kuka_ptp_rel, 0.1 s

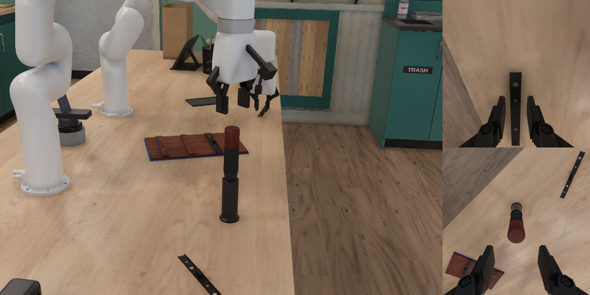R joints -7 8 -6 96 1 76 26, 566 -442 294, 0 1 -100, -64 -77 0, 60. L joints -23 34 20 103 -15 45 85, 630 378 48, 0 -1 -100, -99 17 0, 30. Camera 629 -1479 593, -8 93 -37, 100 9 2

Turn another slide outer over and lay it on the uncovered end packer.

L: PTP_REL {A1 0.28, A2 0.47, A3 -0.19, A4 -0.01, A5 -0.17, A6 -0.46, A7 0.24}
